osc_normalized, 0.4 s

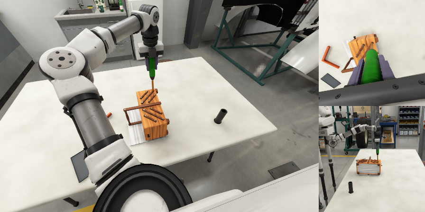R 803 -138 321, 0 0 -100, -2 -100 0, 32. Base. Head -16 49. Camera 244 -21 668, 63 -18 -76, -27 -96 0

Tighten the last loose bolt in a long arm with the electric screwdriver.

[0.001, 0.002, 0.039, 0.000, 0.000, 0.000, 0.60, 0.000, 0.000, 0.000, 0.000, 0.000]
